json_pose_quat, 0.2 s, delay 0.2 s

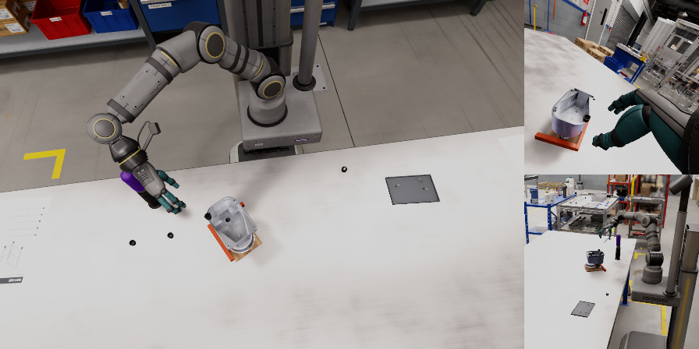R 446 -262 221, 0 37 -93, 95 28 12, 53, tips 13 11 106, 18 74 107, 3 78 105. Base. Camera 753 -54 870, -46 1 -89, 10 99 -4
{"arm": {"position": [0.446, -0.262, 0.221], "rotation": [0.111, -0.580, -0.792, -0.154], "gripper": 0.053, "thumb": [0.013, 0.011, 0.106], "index": [0.018, 0.074, 0.107], "middle": [0.003, 0.078, 0.105]}, "base": [0.000, 0.000, 0.000]}

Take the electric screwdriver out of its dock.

{"arm": {"position": [0.419, -0.303, 0.223], "rotation": [0.185, -0.648, -0.690, -0.266], "gripper": 0.072, "thumb": [0.013, -0.003, 0.105], "index": [0.018, 0.082, 0.106], "middle": [0.003, 0.081, 0.105]}}
